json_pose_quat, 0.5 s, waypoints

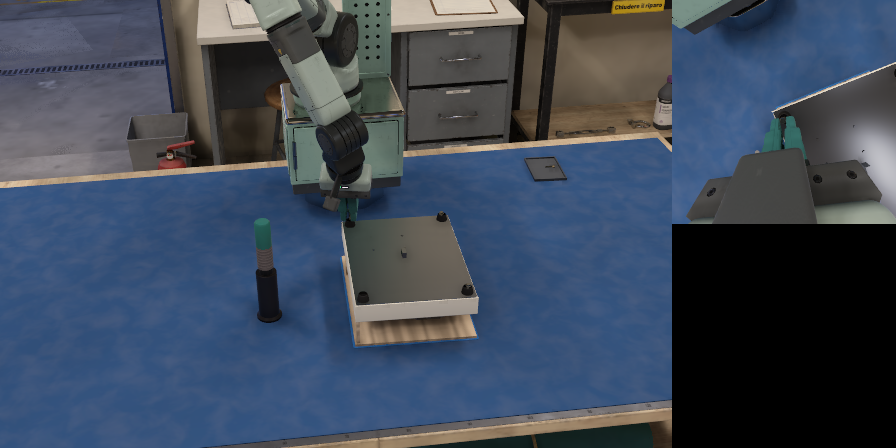R 317 -24 129, -35 8 -93, 24 97 0, 9. Camera 1823 -196 1024, -85 8 -52, 11 99 -3
{"arm": {"position": [0.317, -0.024, 0.129], "rotation": [0.183, -0.118, -0.976, -0.020], "gripper": 0.009}}

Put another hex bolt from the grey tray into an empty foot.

{"arm": {"position": [0.317, -0.023, 0.123], "rotation": [0.186, -0.118, -0.975, -0.016], "gripper": 0.007}}
